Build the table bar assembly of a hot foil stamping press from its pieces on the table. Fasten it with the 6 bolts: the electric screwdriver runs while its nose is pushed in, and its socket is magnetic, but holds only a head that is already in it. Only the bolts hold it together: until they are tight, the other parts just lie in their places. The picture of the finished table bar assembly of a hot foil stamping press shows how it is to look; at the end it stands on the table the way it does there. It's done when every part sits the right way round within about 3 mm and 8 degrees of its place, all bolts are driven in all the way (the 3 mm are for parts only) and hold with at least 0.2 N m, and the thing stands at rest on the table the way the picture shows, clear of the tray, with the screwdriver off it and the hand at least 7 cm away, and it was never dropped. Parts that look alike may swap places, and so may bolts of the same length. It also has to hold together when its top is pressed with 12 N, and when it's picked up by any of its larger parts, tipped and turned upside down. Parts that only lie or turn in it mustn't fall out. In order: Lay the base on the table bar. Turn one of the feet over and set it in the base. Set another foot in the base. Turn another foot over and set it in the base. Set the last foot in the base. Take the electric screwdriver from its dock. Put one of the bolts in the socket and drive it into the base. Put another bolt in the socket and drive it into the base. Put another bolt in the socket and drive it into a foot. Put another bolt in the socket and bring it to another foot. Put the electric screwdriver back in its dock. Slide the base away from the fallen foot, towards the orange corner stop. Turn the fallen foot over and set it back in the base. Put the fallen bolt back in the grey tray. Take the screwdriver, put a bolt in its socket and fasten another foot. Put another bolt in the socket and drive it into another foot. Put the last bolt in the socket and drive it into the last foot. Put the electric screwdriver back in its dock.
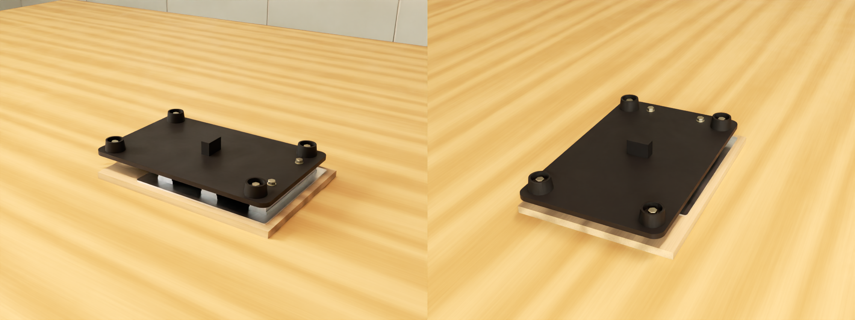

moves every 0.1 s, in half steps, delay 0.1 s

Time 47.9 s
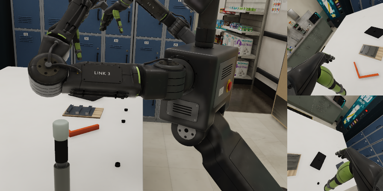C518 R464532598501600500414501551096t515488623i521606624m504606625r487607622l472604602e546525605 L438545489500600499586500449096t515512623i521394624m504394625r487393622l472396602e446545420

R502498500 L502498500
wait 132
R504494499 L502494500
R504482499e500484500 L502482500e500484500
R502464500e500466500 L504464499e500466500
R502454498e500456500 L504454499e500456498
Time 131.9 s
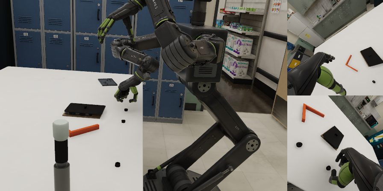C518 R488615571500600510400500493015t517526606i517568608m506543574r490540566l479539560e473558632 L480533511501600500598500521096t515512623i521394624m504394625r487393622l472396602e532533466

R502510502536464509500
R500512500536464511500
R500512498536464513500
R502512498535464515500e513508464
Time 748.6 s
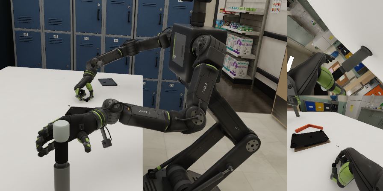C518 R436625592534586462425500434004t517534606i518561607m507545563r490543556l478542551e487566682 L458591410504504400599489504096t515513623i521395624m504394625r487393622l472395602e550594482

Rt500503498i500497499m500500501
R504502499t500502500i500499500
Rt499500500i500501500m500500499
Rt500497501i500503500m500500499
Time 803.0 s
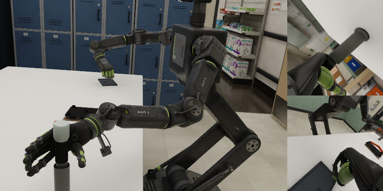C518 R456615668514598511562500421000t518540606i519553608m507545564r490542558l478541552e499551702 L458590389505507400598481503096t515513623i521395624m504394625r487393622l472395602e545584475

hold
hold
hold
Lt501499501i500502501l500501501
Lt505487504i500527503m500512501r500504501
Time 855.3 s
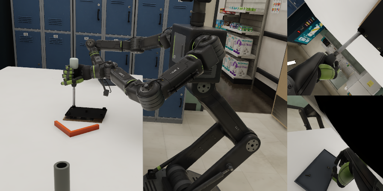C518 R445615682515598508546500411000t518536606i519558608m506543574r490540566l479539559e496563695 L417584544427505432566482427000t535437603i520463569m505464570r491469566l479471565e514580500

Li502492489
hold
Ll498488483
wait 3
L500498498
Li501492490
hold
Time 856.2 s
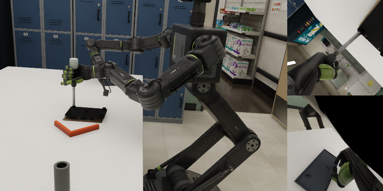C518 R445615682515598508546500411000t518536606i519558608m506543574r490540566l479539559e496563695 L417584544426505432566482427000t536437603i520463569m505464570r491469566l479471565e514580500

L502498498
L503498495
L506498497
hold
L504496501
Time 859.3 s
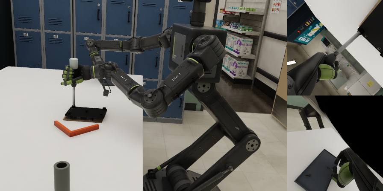C518 R445615682515598508546500411000t518536606i519558608m506543574r490540566l479539559e496563695 L417584544427505432566483427000t535437603i520463569m506464570r491469566l479471565e518589505

Lm500492483
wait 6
L504502499
L506504499498500500500
L506506497
L504508497498500500500i501492489
hold
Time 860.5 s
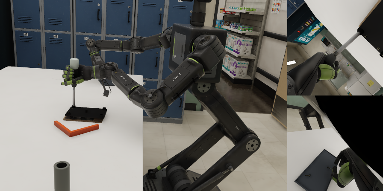C518 R445615682515598508546500411000t518536606i519558608m506543574r490540566l479539559e496563695 L417584544427505432566483427000t535437603i520463569m506464570r491469566l479471565e519590505

L504508497496500501500
hold
hold
hold
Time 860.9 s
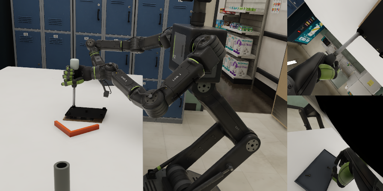C518 R445615682515598508546500411000t518536606i519558608m506543574r490540566l479539559e495563695 L418584544427504432567483427000t535437603i520463569m505464570r491469566l479471565e519590505

L502508498
hold
hold
L504508497
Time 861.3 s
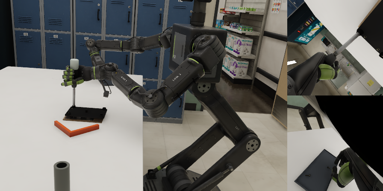C518 R445615682515598508546500411000t518536606i519558608m506543574r490540566l479539559e495563695 L417585544427504432567483427000t535437603i520463569m505464570r491469566l479471565e519590506

Ll498489482
hold
Lr499489484
L502508498
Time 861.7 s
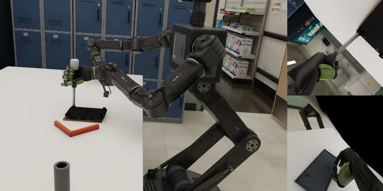C518 R445615682515598508546500411000t518536606i519558608m506543574r490540566l479539559e495563695 L417585544427504432567483427000t535437603i520463569m505464570r491469566l478471564e519590506

L499508496l499488483
hold
hold
L502506498
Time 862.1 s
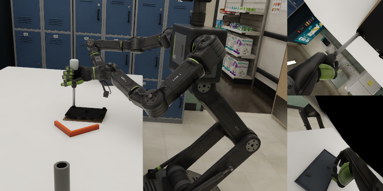C518 R445615682515599508546500411000t518536606i519558608m506543574r490540566l479539559e495563695 L417585544427505432566483427000t535437603i520463569m505464570r491469566l478471564e519590506

hold
L502508498
hold
L502506498
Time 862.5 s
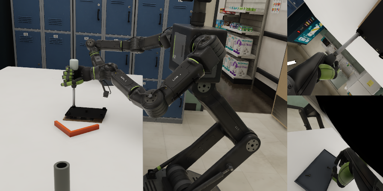C518 R445615682515598508546500411000t518536606i519558608m506543574r490540566l479539559e495563695 L417585544427505432566483427000t535437603i520463569m505464570r491469566l478471564e519590506

hold
Ll499488483
hold
L504508497
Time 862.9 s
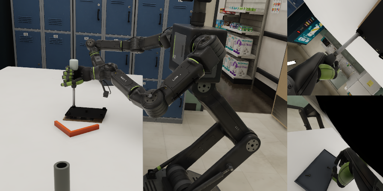C518 R445615682515598508546500411000t518536606i519558608m506543574r490540566l479539559e495563695 L417585544427505432566482427000t535437603i520463569m505464570r491469566l479471564e519590506

hold
hold
L502506498
hold
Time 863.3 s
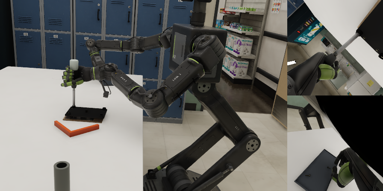C518 R445615682515598508546500411000t518536606i519558608m506543574r490540566l479539559e495563695 L417585544427505432566483427000t535437603i520463569m505464570r491469566l479471564e519590506

hold
L502508498
hold
hold
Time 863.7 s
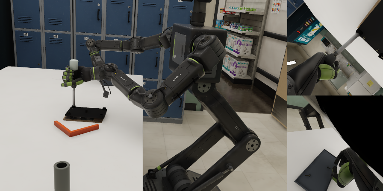C518 R445615682515598508546500411000t518536606i519558608m506543574r490540566l479539559e495563695 L417585544427505432566483427000t535437603i520463569m505464570r491469566l479471564e519590506

hold
hold
hold
hold
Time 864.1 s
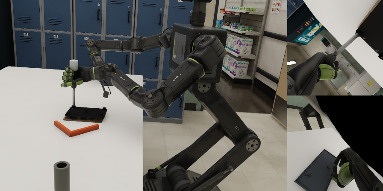C518 R445615682515598508546500411000t518536606i519558608m506543574r490540566l479539559e495563695 L417586544427505432566482427000t535437603i520463569m505464570r491469566l479471564e519590506

Ll499488484
hold
hold
hold
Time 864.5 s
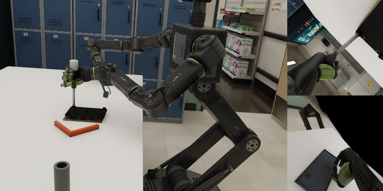C518 R445615682515598508546500411000t518536606i519558608m506543574r490540566l479539559e495563695 L417586544427505432566482427000t535437603i520463569m505464570r491469566l479471565e519590506

L504508497
hold
L502506498i501492489
hold
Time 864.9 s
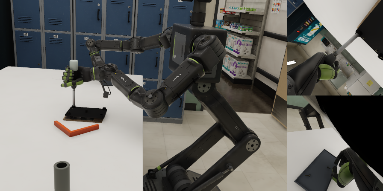C518 R445615682515598508546500411000t518536606i519558608m506543574r490540566l479539559e495563695 L417586544427505432567483428000t535437603i520463569m505464570r491469566l479471565e519590506

hold
L504508497
hold
hold
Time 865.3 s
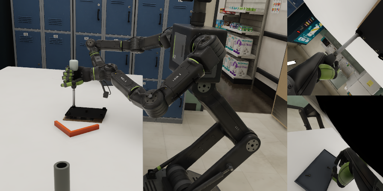C518 R445615682515598508546500411000t518536606i519558608m506543574r490540566l479539559e495563695 L417586544427505432566483427000t535437603i520463569m505464570r491469566l479471565e519590506

hold
hold
hold
Le553584587
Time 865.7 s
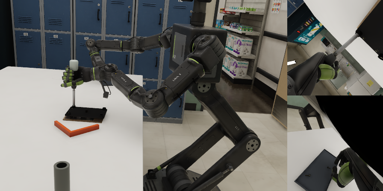C518 R445615682515598508546500411000t518536606i519558608m506543574r490540566l479539559e495563695 L417586544427505432566483427000t535437603i520463569m505464570r491469566l479471565e519590506

hold
L505508495498496502500
L504504497498494502500
L506504497498494500500
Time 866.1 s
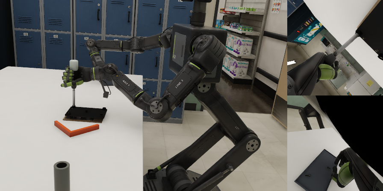C518 R445615682515599508546500411000t518536606i519558608m506543574r490540566l479539559e495563695 L417586544428505431567483428000t535437603i520463568m505464569r491469566l479471564e525600517

L505502495500494500500m500492484
L506500497500494500500
L504500499i501492490
L504496499
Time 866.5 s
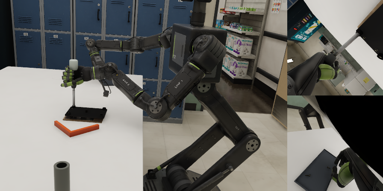C518 R445615682515598508546500411000t518536606i519558608m506543574r490540566l479539559e495563695 L418585543431506428570483431000t535437603i520463569m505465569r491469566l479471564e524600519

L504494499498500500500
L504490499
L504486499
L504480499m500491485
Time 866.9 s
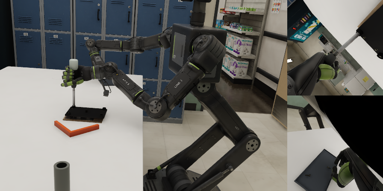C518 R445615682515598508546500411000t518536606i519558608m506543574r490540566l479539559e496563695 L418585543431505427571482432000t535437603i520463569m505465569r491469566l479471565e524600520

L504482499
hold
L502496500
hold
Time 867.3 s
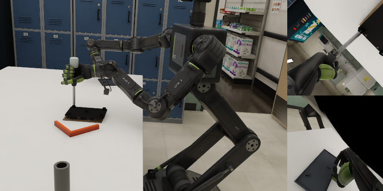C518 R445615682515598508546500411000t518536606i519558608m506543574r490540566l479539559e496563695 L418583543431504427571482432000t535437603i520463569m505464569r491469566l479471565e524600519

hold
Lr500488484
hold
Li501493489m500491486
hold
hold
hold
Lr499489484
hold
hold
hold
Lr498489485
hold
hold
Lm500492485
hold
hold
hold
hold
Lr499489484
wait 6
Ll498489483
Lm500492484
hold
